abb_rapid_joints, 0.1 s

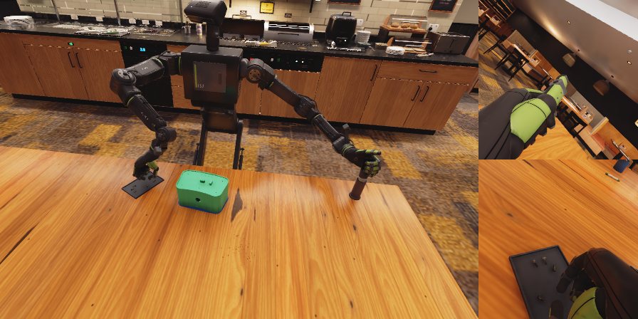R joints 91 20 -122 85 66 -83 154, 548 -175 24, 18 9 -98, 22 -97 -5, 2, tips 17 34 106, 19 60 108, 6 43 74, -10 40 66, -21 39 60. L joints -5 59 11 61 22 24 119, 500 680 181, 93 -35 2, -34 -92 -21, 0, tips 64 -96 80, 22 -61 92, 5 -63 96, -12 -59 92, -32 -68 91. Torso joints 372. Base. Camera 1303 288 748, -80 -8 -59, -13 99 5
T_ROB_R: MoveAbsJ [91.5,20.0,-121.6,84.9,65.9,-82.8,154.2], vmax, fine, tool0;
T_ROB_R: g_MoveTo 2.0;
T_ROB_R: Set_thumb [17.2,34.3,106.5];
T_ROB_R: Set_index [18.6,59.6,107.9];
T_ROB_R: Set_middle [6.4,43.1,74.3];
T_ROB_R: Set_ring [-9.7,40.2,66.1];
T_ROB_R: Set_little [-21.1,39.0,59.7];
T_ROB_L: MoveAbsJ [-4.8,58.8,10.7,60.6,21.7,24.3,119.3], vmax, fine, tool0;
T_ROB_L: g_MoveTo 0.0;
T_ROB_L: Set_thumb [64.0,-95.6,79.6];
T_ROB_L: Set_index [22.4,-61.4,91.5];
T_ROB_L: Set_middle [5.1,-62.7,96.1];
T_ROB_L: Set_ring [-12.3,-58.6,91.5];
T_ROB_L: Set_little [-31.8,-68.3,91.2];
Set_torso [371.9];
Set_base [0.0,0.0,0.0];

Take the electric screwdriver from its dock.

T_ROB_R: MoveAbsJ [91.5,20.0,-121.6,85.0,65.9,-82.8,154.2], vmax, fine, tool0;
T_ROB_R: g_MoveTo 2.5;
T_ROB_R: Set_thumb [17.2,34.2,106.5];
T_ROB_R: Set_index [18.5,59.7,107.9];
T_ROB_R: Set_middle [6.3,43.2,73.9];
T_ROB_R: Set_ring [-9.7,40.3,65.9];
T_ROB_R: Set_little [-20.9,39.0,59.3];
T_ROB_L: MoveAbsJ [-4.1,58.7,10.2,60.5,21.5,24.0,119.1], vmax, fine, tool0;
T_ROB_L: Set_thumb [63.9,-95.9,79.7];
T_ROB_L: Set_index [22.4,-62.4,92.5];
T_ROB_L: Set_middle [5.0,-55.7,85.1];
T_ROB_L: Set_ring [-12.3,-59.6,93.5];
T_ROB_L: Set_little [-32.1,-68.7,90.6];
Set_base [0.0,0.2,0.0];
